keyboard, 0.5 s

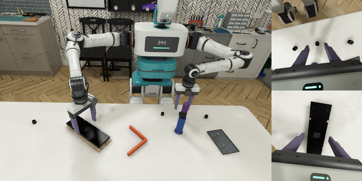R -237 647 580, 0 100 0, -58 0 -81, 100. L 310 656 750, 0 100 0, 100 0 -4, 62. Base. Camera 718, 2 58 81, 100 -4 0

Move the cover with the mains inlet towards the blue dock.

R> f33 s1 x1
